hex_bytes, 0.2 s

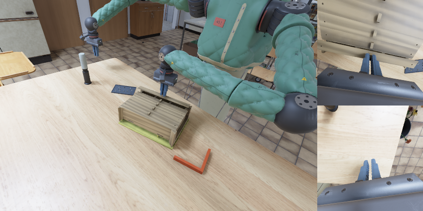R -424 500 1179, 1 100 0, -88 1 47, 9. L 70 480 700, 0 100 0, -88 0 47, 7. Base. Camera 621, 6 63 78, 100 -9 0

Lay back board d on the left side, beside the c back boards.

800800800800800800E9B802800852800800800FFF800800800
